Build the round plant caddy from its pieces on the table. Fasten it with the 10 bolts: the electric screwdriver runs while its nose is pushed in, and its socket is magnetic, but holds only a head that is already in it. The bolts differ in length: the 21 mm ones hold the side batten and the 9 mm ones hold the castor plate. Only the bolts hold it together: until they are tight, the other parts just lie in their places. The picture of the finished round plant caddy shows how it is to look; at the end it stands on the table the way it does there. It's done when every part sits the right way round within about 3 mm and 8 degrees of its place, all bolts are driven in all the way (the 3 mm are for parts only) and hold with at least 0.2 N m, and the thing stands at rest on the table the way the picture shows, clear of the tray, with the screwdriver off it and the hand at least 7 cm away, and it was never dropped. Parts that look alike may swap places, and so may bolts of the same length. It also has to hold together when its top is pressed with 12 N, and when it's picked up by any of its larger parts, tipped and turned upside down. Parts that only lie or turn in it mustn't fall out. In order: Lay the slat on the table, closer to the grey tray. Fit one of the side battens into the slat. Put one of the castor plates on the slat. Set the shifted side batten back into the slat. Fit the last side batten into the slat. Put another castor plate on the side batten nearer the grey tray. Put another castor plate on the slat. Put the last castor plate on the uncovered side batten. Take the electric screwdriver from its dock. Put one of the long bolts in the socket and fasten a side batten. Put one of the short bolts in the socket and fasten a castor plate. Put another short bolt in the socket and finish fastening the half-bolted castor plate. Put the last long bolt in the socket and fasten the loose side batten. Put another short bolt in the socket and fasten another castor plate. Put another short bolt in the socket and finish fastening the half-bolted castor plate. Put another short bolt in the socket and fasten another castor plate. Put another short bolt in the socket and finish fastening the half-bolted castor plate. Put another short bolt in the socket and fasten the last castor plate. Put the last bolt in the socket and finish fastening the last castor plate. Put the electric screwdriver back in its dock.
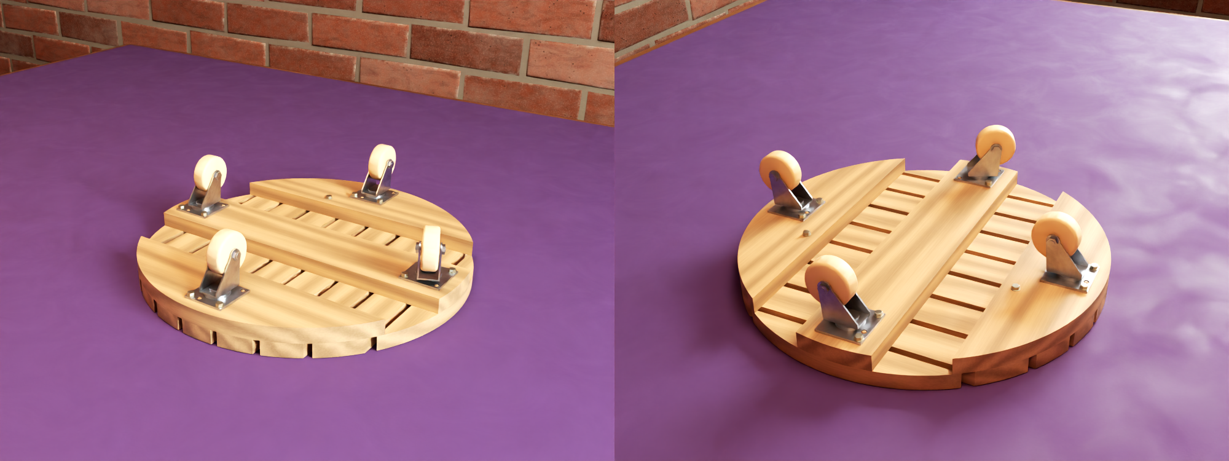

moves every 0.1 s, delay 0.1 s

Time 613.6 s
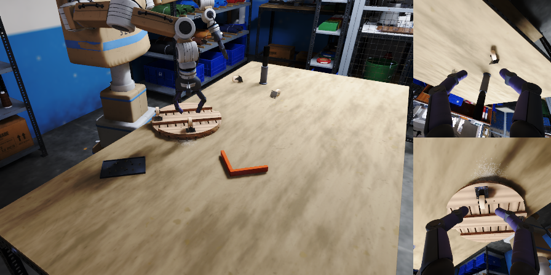C531 R483621508502599515400501501052t500465646i500534646e428533503 L527613664547585476496529596059t500541646i500465646e471531724

R492479509498532497500t500494500i500507500e483489485 L507526513490490501500t500497500i500501500
R492481510499534496500t500493500i500507500e484486488 L504517509493493500500t500495499i500512498
R491480510500535496500t500494500i500506500 L502510506496496500500t500487496i500524493
R492480509501534495500t500492500i500508500e488490494 L500504502498498500500t500478493i500533487
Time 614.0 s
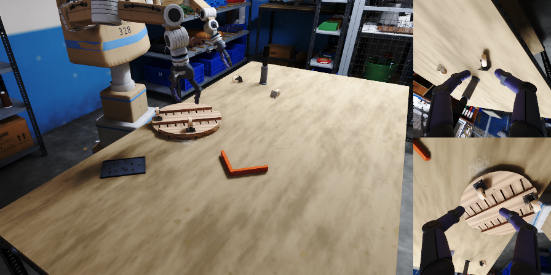C531 R481612511513599508412507547067t500458646i500542646e419528494 L531626670549583473480541589043t500532646i500472646e469540728

R493480509502534495500 Lt500501501i500492502e502500498
R492479509503533494500t500493500i500508500e491485498
R492477510503534493500
R490478509504534493500t500494500i500507500e491483500
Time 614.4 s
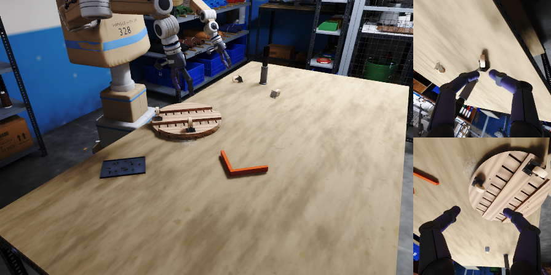C531 R478603515524597501447512584084t500449646i500550646e413522491 L531627670550582472478543588026t500524645i500482645e469540728

R491476508505533492500
R490476508506532492500t500496500i500504500e491480503
R489479509506528492500e492479505
R490482508505524493500i500502500
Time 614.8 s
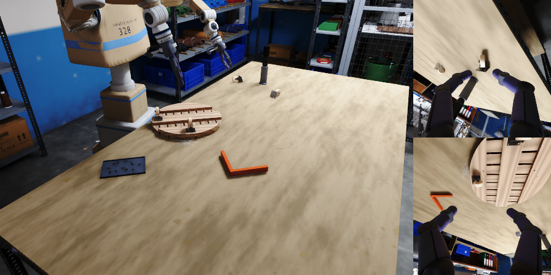C531 R475593517534594493495510599096t500443646i500556647e409514491 L531628670550582472478543588039t500528646i500473646e469540728

R492486506505519494500e497487506
R495490505504513496500
R496494503502508498500e500492505
hold
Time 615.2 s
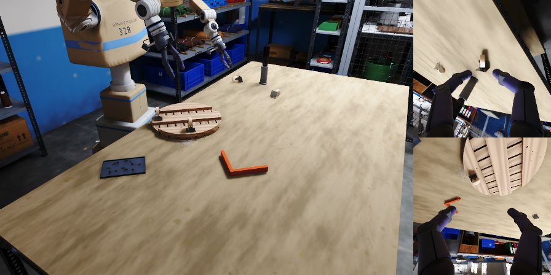C531 R472587520540591488525502597099t500442646i500558647e406508493 L531628670550582472478543588039t500528646i500473646e469540728

R498498500
hold
hold
hold
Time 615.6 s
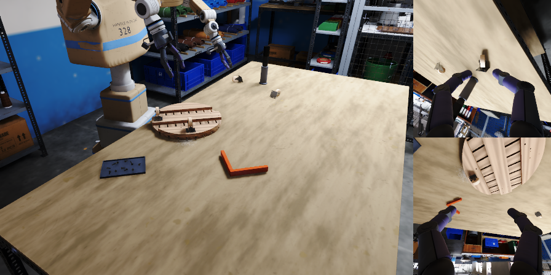C531 R471586520540591487528501596099t500442646i500558647e406507494 L531627670550582472478543588039t500528646i500473646e469540728

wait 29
L500500499
L502503498
L504507497
L505510496501499500500
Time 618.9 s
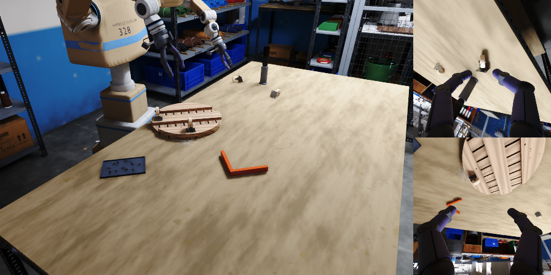C531 R471586520540591487528501596099t500442646i500558647e406507494 L532629670550582472478543588039t500528646i500473646e469541727

L506512496
L507514495
L508515495
L507513496501500500500
